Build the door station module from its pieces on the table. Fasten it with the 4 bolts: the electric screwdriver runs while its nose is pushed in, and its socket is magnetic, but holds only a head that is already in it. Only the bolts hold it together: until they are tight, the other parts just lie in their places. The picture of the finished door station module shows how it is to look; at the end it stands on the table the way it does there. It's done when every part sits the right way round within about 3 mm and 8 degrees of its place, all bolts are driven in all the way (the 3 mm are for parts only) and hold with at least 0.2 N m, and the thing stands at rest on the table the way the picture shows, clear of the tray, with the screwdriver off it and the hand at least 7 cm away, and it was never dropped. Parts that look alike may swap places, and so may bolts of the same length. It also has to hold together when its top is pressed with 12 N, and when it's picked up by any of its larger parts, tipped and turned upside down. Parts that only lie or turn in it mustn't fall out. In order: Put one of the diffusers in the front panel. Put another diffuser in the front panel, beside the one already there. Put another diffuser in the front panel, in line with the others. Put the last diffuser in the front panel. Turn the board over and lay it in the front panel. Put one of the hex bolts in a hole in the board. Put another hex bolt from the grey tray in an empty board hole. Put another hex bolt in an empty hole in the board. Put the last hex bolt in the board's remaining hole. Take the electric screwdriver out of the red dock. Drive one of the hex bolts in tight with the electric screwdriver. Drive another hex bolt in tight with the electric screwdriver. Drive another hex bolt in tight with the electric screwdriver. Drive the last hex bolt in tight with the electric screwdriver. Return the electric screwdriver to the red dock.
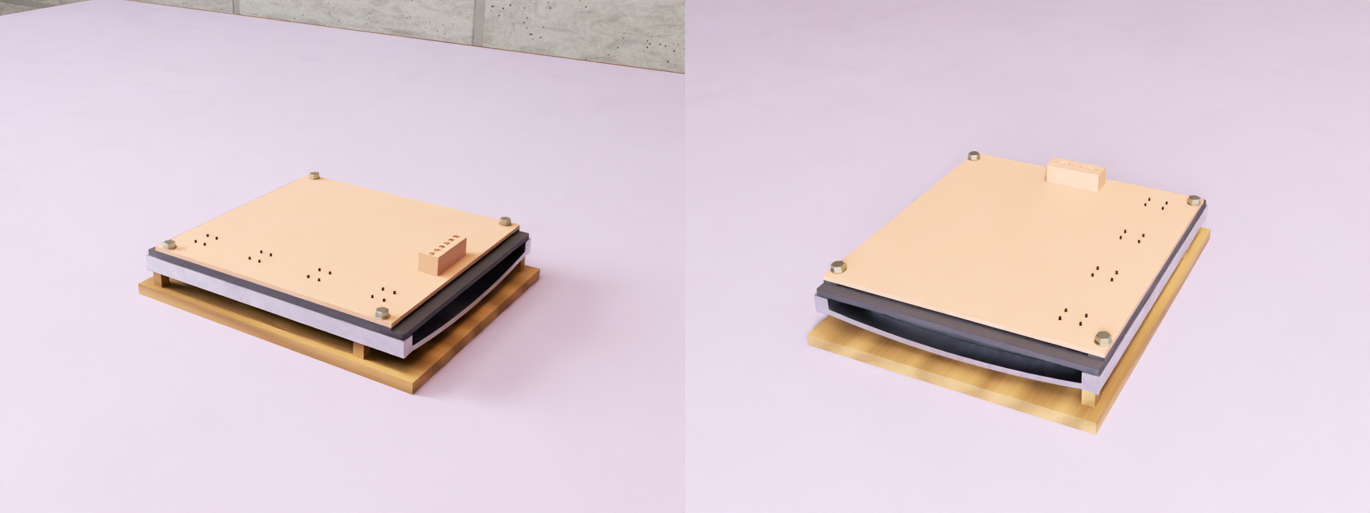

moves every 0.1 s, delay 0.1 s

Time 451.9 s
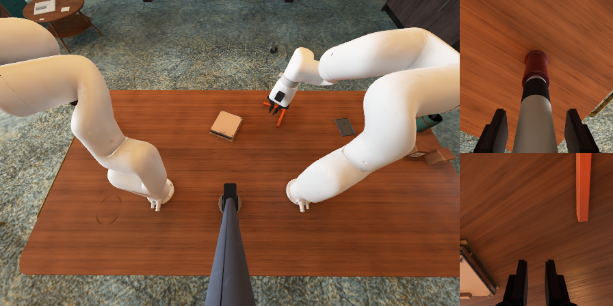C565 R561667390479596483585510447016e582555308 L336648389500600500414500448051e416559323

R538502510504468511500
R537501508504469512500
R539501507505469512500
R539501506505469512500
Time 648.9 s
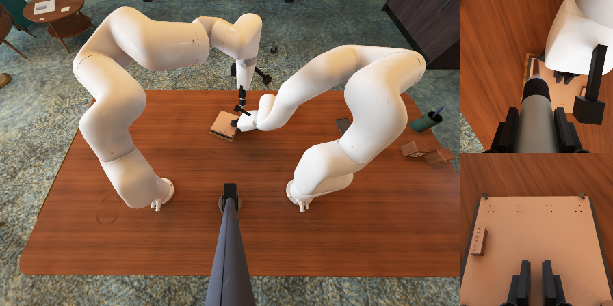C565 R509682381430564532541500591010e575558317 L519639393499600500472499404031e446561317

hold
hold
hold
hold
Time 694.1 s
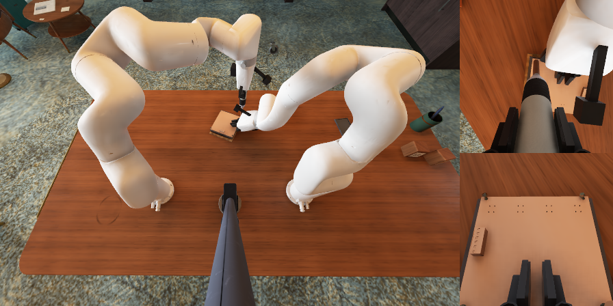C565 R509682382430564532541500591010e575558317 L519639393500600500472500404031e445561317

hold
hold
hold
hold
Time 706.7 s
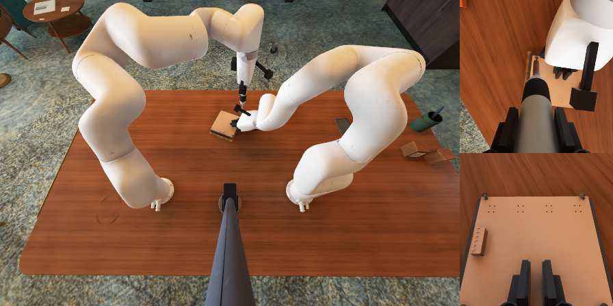C565 R509682382430564532541500591010e575558317 L519633393499600500472499404031e445561317

hold
hold
hold
hold
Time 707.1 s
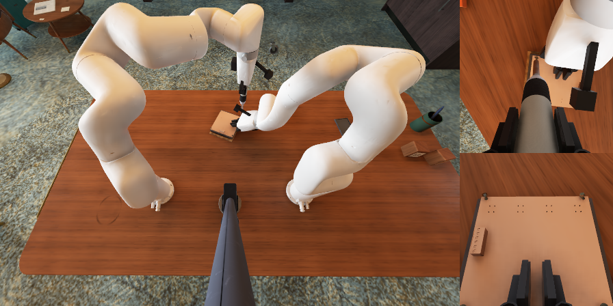C565 R509682382430564532541500591010e575558317 L519633393499600500472499404031e445561317

hold
hold
hold
hold
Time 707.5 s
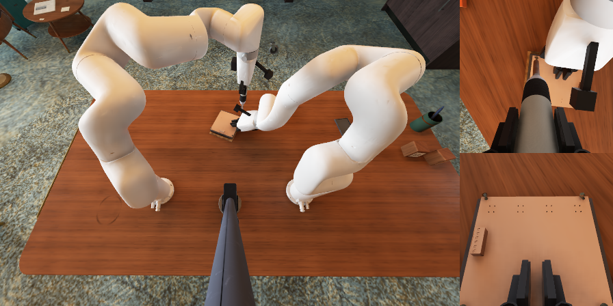C565 R509682382430564532541500591010e575558317 L519633393499600500472499404031e445561317

hold
hold
hold
hold
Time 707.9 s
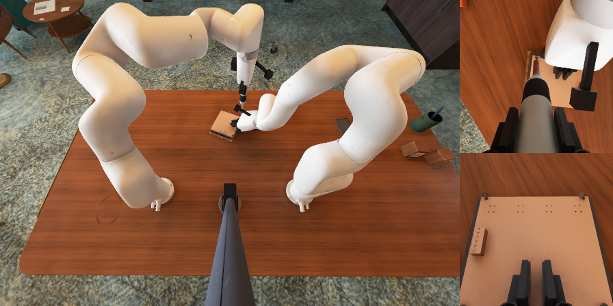C565 R509682382430564532541500591010e575558317 L519633393499600500472499404031e445561317

hold
hold
hold
hold
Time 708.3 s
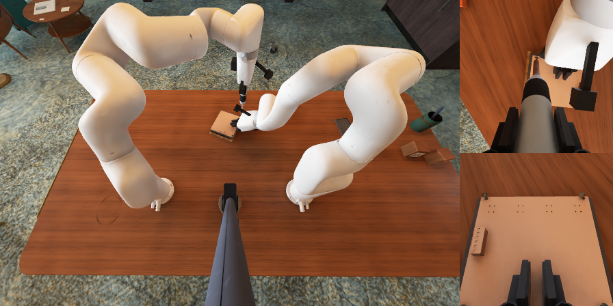C565 R509682382430564532541500591010e575558317 L519633393499600500472499404031e445561317

hold
L500502500
L500508500
L499512499
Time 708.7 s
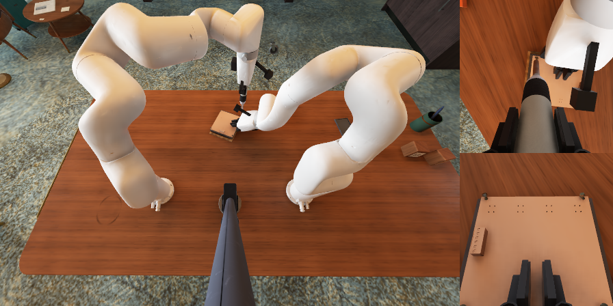C565 R509682382430564532541500591010e575558317 L519633393499600500472499404031e445561317

L499514499
L500509500
hold
hold
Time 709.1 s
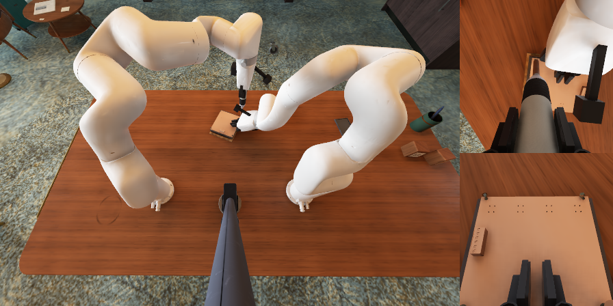C565 R508682382430564532541500591010e575558317 L519639393499600499472499404031e446561317

L500498500
hold
hold
hold
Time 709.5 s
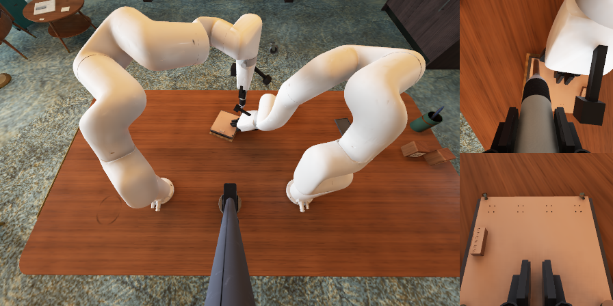C565 R509682382430564532541500591010e575558317 L519639393499600500472499404031e446561317

hold
hold
hold
hold
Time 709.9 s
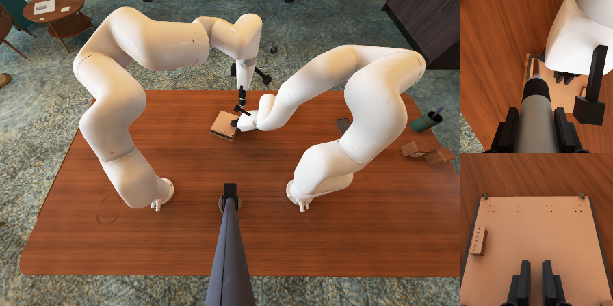C565 R509682382430564532541500591010e575558317 L519639393499600500472499404031e446561317

hold
hold
hold
hold
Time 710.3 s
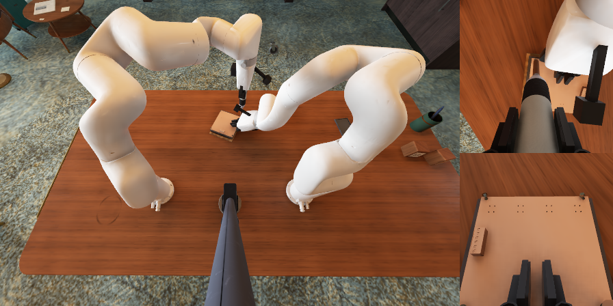C565 R509682382430564532541500591010e575558317 L519639393499600500472499404031e446561317

hold
hold
hold
hold
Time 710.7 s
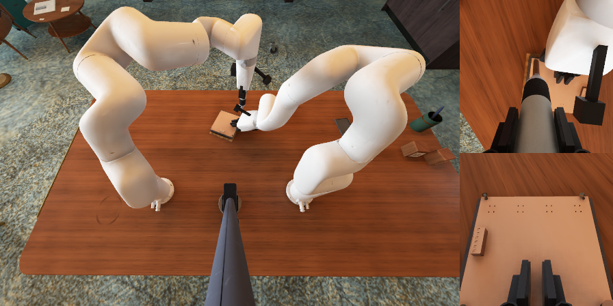C565 R509682382430564532541500591010e575558317 L519639393499600500472499404031e446561317

hold
hold
hold
hold
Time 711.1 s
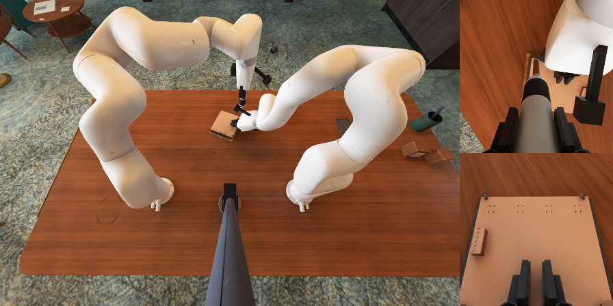C565 R509682382430564532541500591010e575558317 L519639393499600500472499404031e446561317

hold
hold
hold
hold
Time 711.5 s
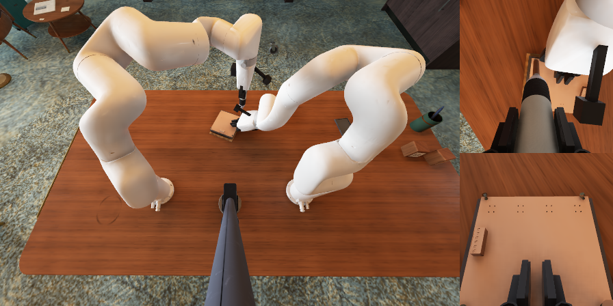C565 R509682382430564532541500591010e575558317 L519639393499600500472499404031e446561317

hold
hold
hold
hold
